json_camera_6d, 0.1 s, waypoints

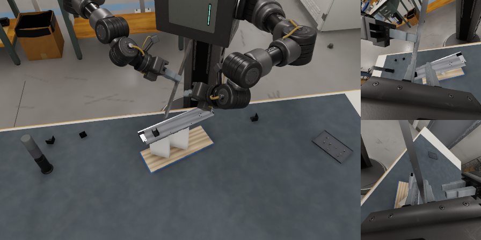R -15 -148 1053, 79 32 53, 53 7 -84, 14. L 35 -82 1004, -53 -8 84, 78 33 53, 24. Base. Camera 1099, 1 -62 -78
{"right": {"position": [-0.015, -0.148, 1.053], "rotation": [0.307, -0.945, 0.112, 0.533, 0.073, -0.843], "gripper": 0.014}, "left": {"position": [0.035, -0.082, 1.004], "rotation": [0.316, -0.942, 0.112, 0.785, 0.326, 0.527], "gripper": 0.024}, "base": [0.000, 0.000, 0.000]}

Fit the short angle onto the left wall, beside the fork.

{"right": {"position": [-0.016, -0.149, 1.053], "rotation": [0.312, -0.944, 0.108, 0.537, 0.081, -0.840], "gripper": 0.012}, "left": {"position": [0.033, -0.081, 1.005], "rotation": [0.317, -0.942, 0.111, 0.785, 0.327, 0.526], "gripper": 0.024}, "base": [0.000, 0.000, 0.000]}
